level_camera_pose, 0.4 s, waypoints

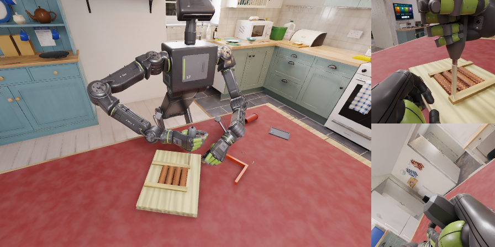R 93 464 576, 90 -2 43, 43 -2 -90, 0, tips 16 48 120, 17 60 122, 6 43 78, -10 38 74, -22 36 71. L 98 621 569, -64 77 -1, 27 24 93, 2, tips 18 -34 106, 18 -60 108, 7 -43 74, -10 -40 66, -22 -39 59. Base. Camera 681, 2 58 81, 100 -3 0
R523616394590498543543498410000t500500500i500500500m500500500r500500500l500500500 L525655392436577499527524593002t500500500i500500500m500500500r500500500l500500500 B500500500

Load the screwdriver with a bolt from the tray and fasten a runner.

R523617394590499543543498410000t501508497i500498499m500499495r500502492l501504489
